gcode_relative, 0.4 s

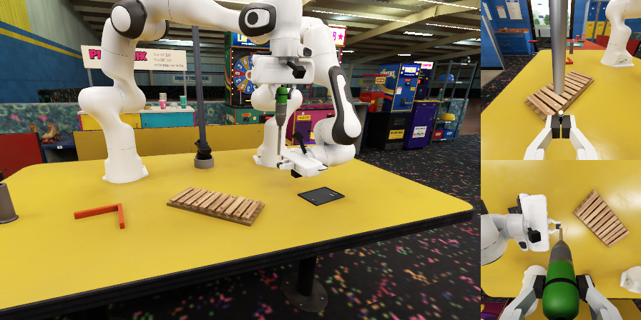R 454 184 370, -1 1 -100, 1 -100 -1, 36. L 454 199 134, -1 -99 -11, -100 1 0, 2. Camera 1155 -174 401, -91 29 -30, 30 95 1

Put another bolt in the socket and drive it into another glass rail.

T1 G91 G1 X-2.4 Y3.7 Z-22.8 A0.0 B0.0 C0.0 S0.1
T2 G91 G1 X0.0 Y0.0 Z0.0 A0.0 B0.0 C0.0 S3.3
